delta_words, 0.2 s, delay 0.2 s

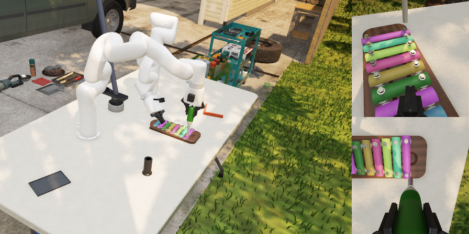R 186 810 1505, 0 100 2, 90 0 -43, 35. L 33 961 1641, 58 57 -59, -71 -1 -70, 0. Camera 1010, 6 49 87, 99 -12 0

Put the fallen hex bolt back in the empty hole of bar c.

R left 17 down 2 near 10 tipaway 6 tipright 3 close 10 L right 1 down 5 away 3 tipaway 1 open 1
